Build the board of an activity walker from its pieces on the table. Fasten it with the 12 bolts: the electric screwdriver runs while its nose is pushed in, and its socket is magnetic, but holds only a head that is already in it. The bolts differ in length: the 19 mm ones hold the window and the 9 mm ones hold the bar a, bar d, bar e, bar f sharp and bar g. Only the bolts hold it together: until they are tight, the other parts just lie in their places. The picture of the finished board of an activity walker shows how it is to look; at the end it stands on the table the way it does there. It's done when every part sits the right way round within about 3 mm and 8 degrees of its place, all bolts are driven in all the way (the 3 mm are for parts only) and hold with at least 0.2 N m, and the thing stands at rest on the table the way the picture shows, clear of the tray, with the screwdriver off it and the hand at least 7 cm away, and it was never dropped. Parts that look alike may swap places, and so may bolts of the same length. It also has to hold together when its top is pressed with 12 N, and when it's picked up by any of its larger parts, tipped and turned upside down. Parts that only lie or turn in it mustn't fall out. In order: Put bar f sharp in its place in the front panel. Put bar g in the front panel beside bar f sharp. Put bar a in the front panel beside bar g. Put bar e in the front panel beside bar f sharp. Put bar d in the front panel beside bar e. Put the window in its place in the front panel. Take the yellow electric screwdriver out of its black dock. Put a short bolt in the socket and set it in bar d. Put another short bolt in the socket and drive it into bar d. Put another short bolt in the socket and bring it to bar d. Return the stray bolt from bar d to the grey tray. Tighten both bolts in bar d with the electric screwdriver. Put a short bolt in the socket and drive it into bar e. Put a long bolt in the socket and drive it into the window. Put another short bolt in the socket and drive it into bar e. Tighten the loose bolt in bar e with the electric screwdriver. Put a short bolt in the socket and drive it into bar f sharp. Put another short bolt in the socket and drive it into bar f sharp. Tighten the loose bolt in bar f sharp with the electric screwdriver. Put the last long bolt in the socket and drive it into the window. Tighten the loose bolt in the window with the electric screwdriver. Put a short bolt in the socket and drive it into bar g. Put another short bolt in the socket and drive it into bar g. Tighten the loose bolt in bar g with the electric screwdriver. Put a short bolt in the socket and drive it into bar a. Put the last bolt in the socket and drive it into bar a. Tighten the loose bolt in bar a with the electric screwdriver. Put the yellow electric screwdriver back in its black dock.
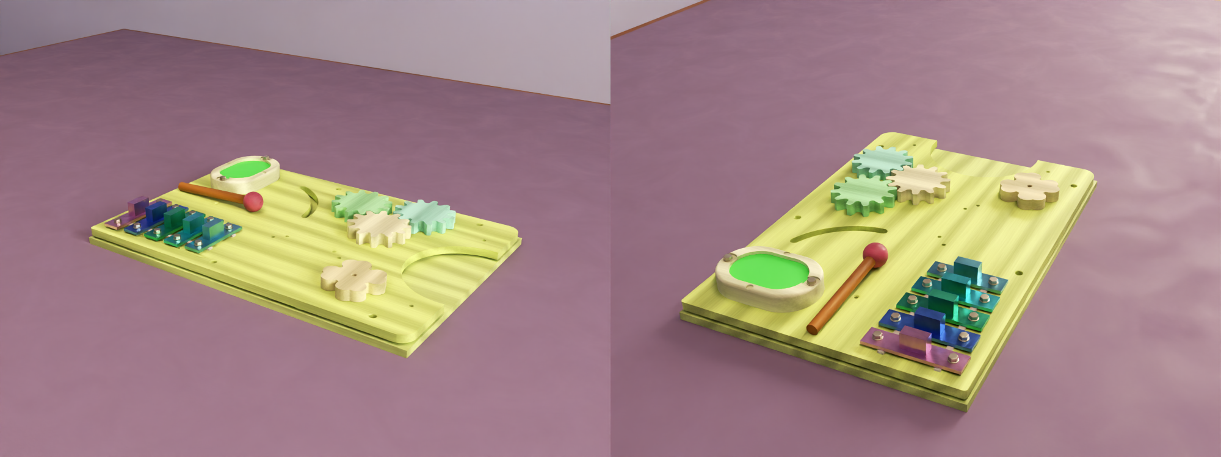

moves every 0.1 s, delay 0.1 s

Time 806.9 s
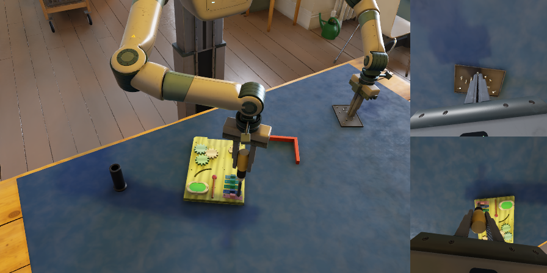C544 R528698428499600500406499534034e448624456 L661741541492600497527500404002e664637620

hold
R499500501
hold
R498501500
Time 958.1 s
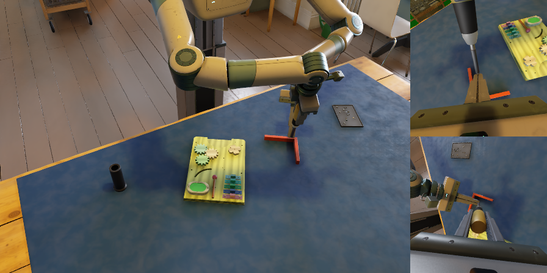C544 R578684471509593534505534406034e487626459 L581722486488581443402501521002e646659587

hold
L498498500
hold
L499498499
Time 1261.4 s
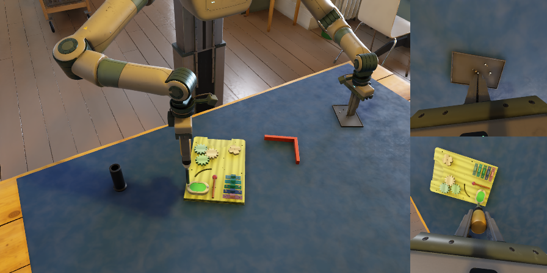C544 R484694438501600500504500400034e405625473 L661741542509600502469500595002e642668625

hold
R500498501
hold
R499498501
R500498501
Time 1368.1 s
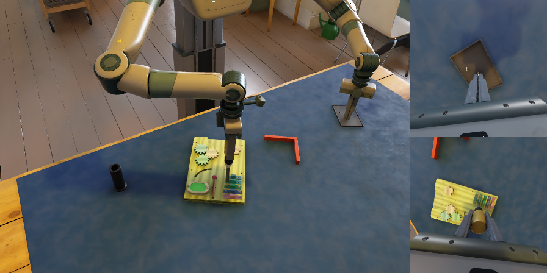C544 R519701445501600500505500400034e435631461 L655741536496600492593501464002e652657625

hold
R498505500
hold
hold
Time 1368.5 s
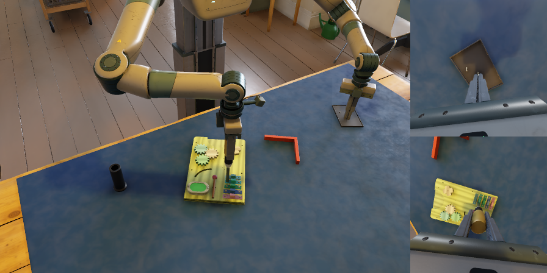C544 R519701445501600500505500400034e434631462 L655741536496600492593501464002e652657625

hold
hold
R498504500
R498505500
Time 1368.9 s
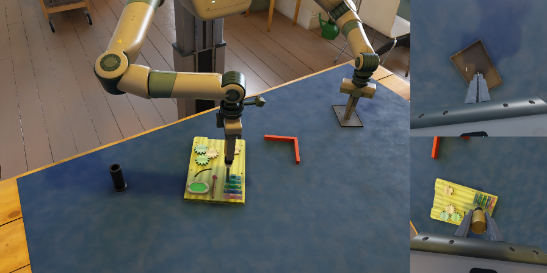C544 R519701445501600500505500400034e434631462 L655741536496600492593501464002e652657625

hold
hold
hold
hold
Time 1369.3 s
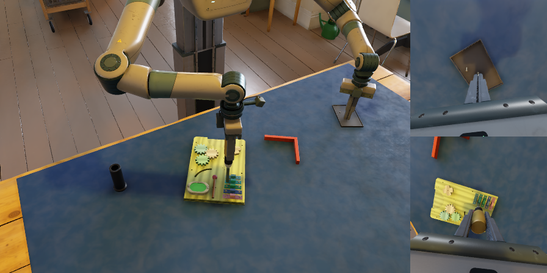C544 R519701445501600500505500400034e434631462 L655741536496600492593501464002e652657625

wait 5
R499505500
hold
hold
hold
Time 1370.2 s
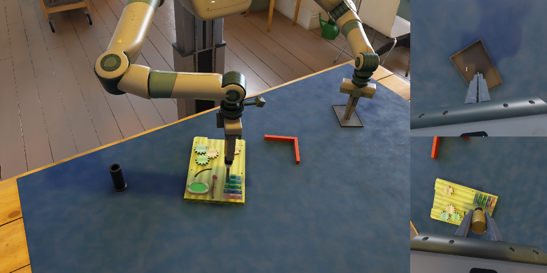C544 R519701445501600500505500400034e435631462 L655741536496600492593501464002e652657625

hold
hold
hold
Re499513506
hold
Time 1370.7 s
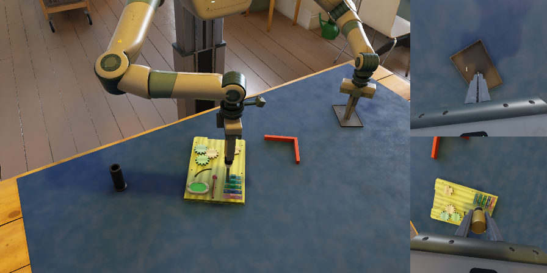C544 R519701445501600500505500400034e435631462 L655741536496600492593501464002e652657625

hold
hold
hold
hold
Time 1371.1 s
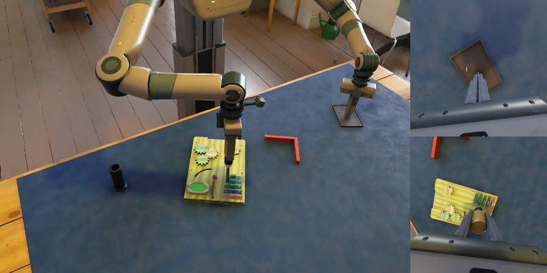C544 R519701445501600500504500400034e435634463 L655741536496600492593501464002e652657625

hold
hold
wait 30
R498504500500500499500 L499497500
R498502499501500499500 L499491500
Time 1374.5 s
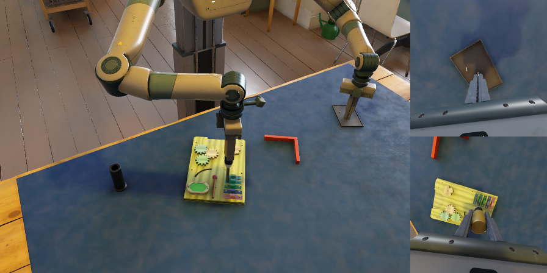C544 R519701445501600500504500400034e435634463 L655741536496600492593501464002e652657625

R497500497503500499500 L495483498499503500500
R496499493505500498500 L485476493497510499500
R496499489508500498500 L472474487494519499500
R495500487510500497500 L459480482492527498500
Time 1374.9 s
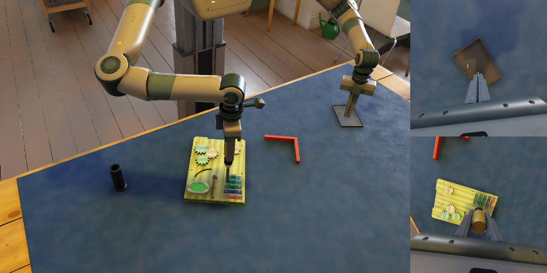C544 R519701444502600504505504400034e434633462 L653736535496599490591499459002e653655625

R495502485512501497500 L451487478490533497500
R496503484513501497500 L446493476489536496500
R496504483513500497500 L445495474488537495500
R496505483513500497500 L445496473487537494500
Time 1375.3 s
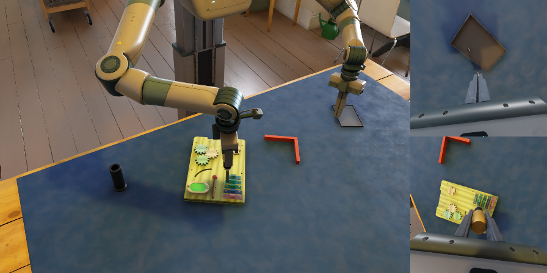C544 R517701438506598519504518402034e435633462 L638731528495598481571490430002e653656624

R496506483513500497500 L445497472487537494500
R496507484513500497500 L445497473487537492500
R496507485513500498500 L445497473487536491500
R496507486511500498500 L445498473486536490500
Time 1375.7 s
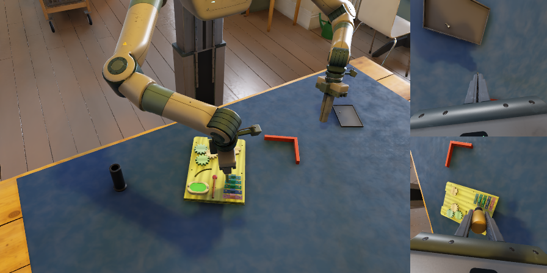C544 R516702433509593534506534406034e441633461 L620731519493595470536475410002e650659620

R496506489509500498500 L445498473486535489500
R497503493506500499500 L445497473486535488500
R498499496503500499500 L444496474486534487500
R498495499501500500500 L444497474486534486500
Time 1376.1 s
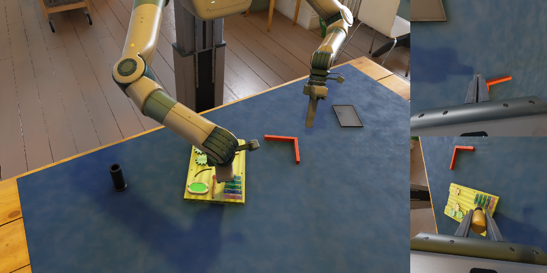C544 R515704429511589545506544411034e448633460 L603730510490591460495459409002e647663614

R499490500 L444497474485533485500
R499485501 L444496474485533484500
R502479506499500500500 L444495474485532483500e480515470
R508472518498500500500 L444494474485532482500
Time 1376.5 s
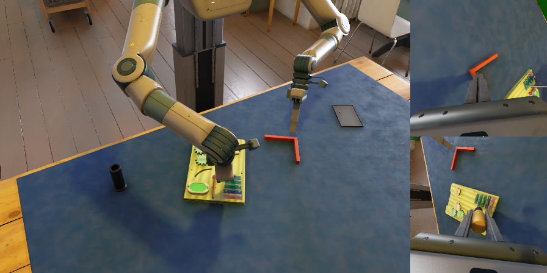C544 R515701428511589545506544411034e448632459 L585729501489585449455450426002e642668606

R515467531496500501500 L444495474485531481500
R522466544495500501500 L445495474485531480500
R525468551494500501500 L446495474485530479500
R525472551494500501500 L446495475485529478500
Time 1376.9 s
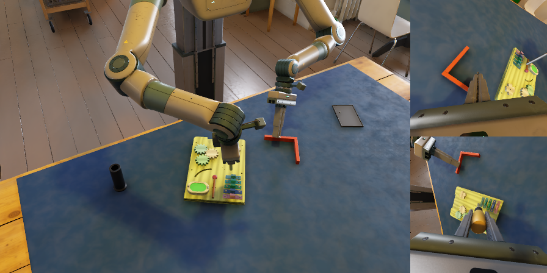C544 R520692438510591540506540408034e443630459 L567728492487579440424453456002e635672596

R521477546495500501500 L447495475484528478500
R515484534 L446495475484528477500
R510490523 L447495475484527476500
R505494513 L447496476485526476500
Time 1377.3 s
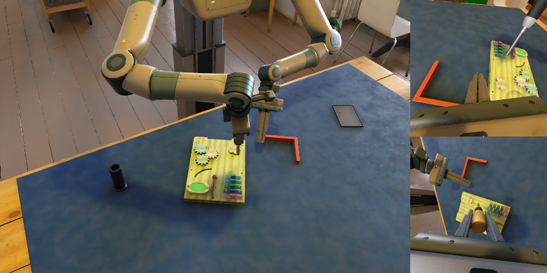C544 R526685451509594534505534406034e441630459 L550727484485571431405471490002e628675583

R503496508 L452496477486523477500
R501497506500500500500 L460495478489518482500
R501497506 L471494482492512487500
R501497506 L483494488495507493500
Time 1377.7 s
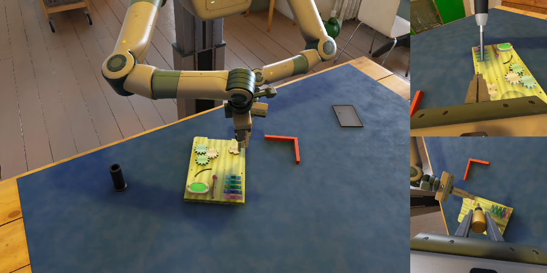C544 R527685454509593535505534406034e442630459 L534726476484564425401495517002e619675570

R502497505 L492496493
R502497505 L496496496
R502497504 L498497498
L499498498
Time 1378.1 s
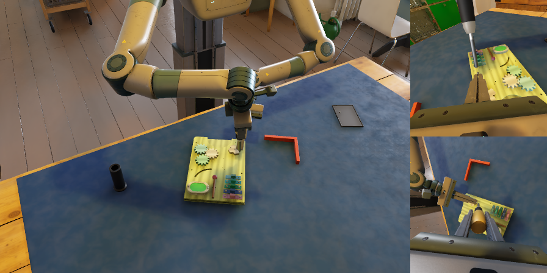C544 R528684455509593535505534406034e442630459 L531725473484562424402500521002e616674566

R501497503 L499498498
L500498498
L500498498
L500498499
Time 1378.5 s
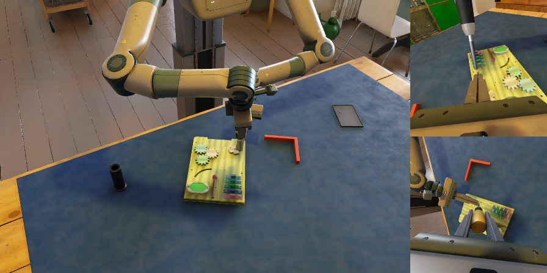C544 R528684455509593535505534406034e442630459 L531724472484562424402500521002e615674565

R500498501 L500498500
L500497501
hold
hold
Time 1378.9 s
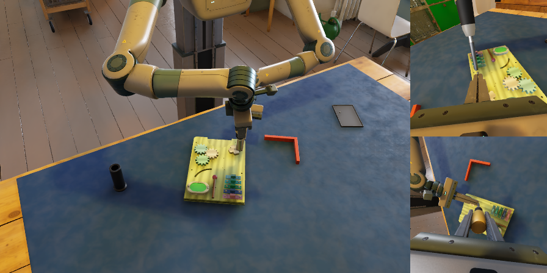C544 R528684455509593535505534406034e442630459 L530724471484562424402500521002e615674565

L500500501
hold
L500500501
L500498502
hold
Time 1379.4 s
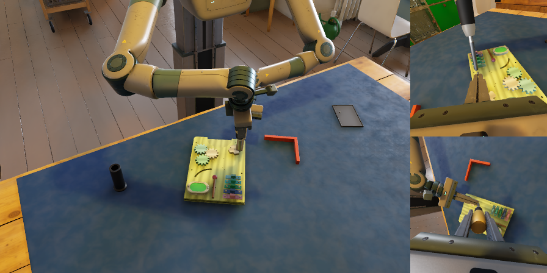C544 R528684455509593535505534406034e442630459 L530724471484562424402500521002e615674564

hold
L501499501
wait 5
L500499500
L501499498
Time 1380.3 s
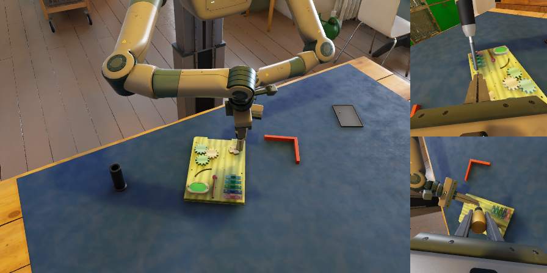C544 R528684455509593535505534406034e442630459 L531724471484562424402500521002e615674564

L501498498499500500500
L501496498
L501495499
L501495500
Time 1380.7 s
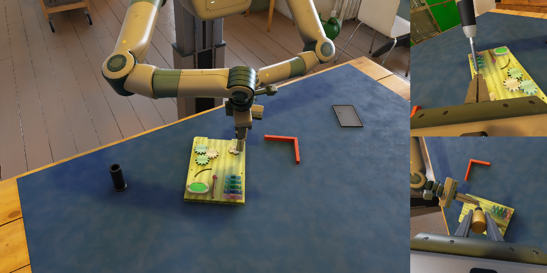C544 R528684455509593535505534406034e442630459 L531723470484562423402500521002e615674564

L500496500
L500497500e499501499
L500497500
L500497501
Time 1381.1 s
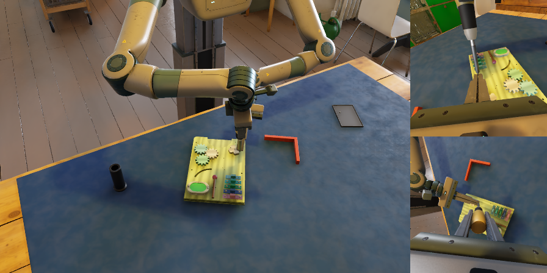C544 R528684455509593535505534406034e442630459 L531722470484562423402500521002e615673564

L499497502
L499498502
hold
L499499501
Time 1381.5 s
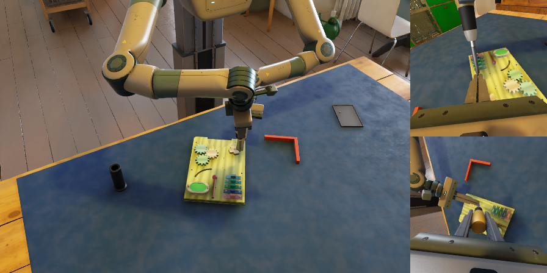C544 R528684455509593535505535406034e442630459 L530722470484562423402500521002e615674564

L500498501
hold
L501497502
L500497502
hold
L499498500
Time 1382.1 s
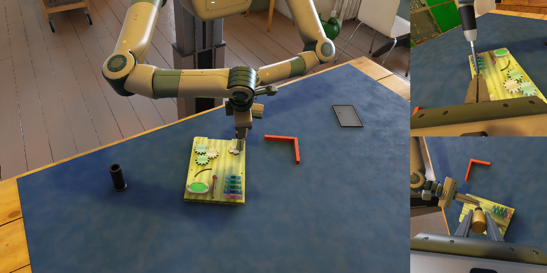C544 R528684455509593535505535406034e442630459 L531722470484562423402500521002e615674564

R501499501499505501500
R501499502500513504500 L500498501
R501499502501521507500 L501497502
R501499502501526509500 L501497503
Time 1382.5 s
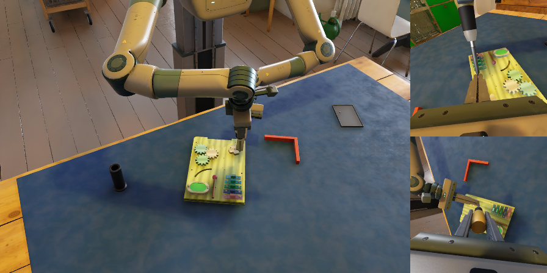C544 R528684455508593535497535406034e442630459 L530722470484562423402500521002e615674563

R501499501501528510500
R500499501501528510500
R500500501501528510500 L499498501
R500500501501528510500
